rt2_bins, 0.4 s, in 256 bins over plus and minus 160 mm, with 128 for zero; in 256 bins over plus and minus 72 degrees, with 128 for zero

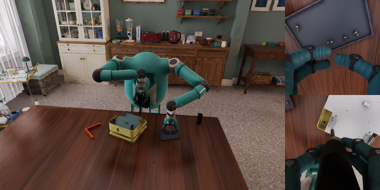R 331 -15 224, -1 -3 -100, 9 -100 3, 21, tips 0 -20 146, 12 21 146, -12 17 147. L 451 212 47, 1 2 -100, 17 99 2, 5, tips 0 12 129, 12 -10 131, -12 -10 131. Base. Camera 1551 108 922, -89 -8 -46, -9 100 1

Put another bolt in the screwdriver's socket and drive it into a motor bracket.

0 128 128 128 128 128 128 242 128 128 128 128 128 128 128 128 128 126 125 128 127 129 129 245 128 128 128 128 128 128 128 128 128 128 128 128
